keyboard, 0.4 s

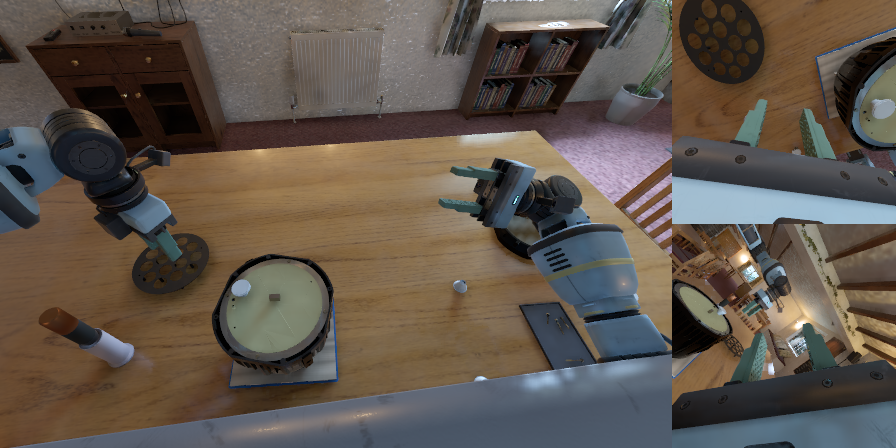R 194 318 354, -96 -25 -12, 19 -91 37, 46. L -306 408 300, 0 100 0, 87 0 -49, 42. Base. Camera 629, 0 76 66, 100 0 0

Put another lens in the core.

B 7 -7 0.0
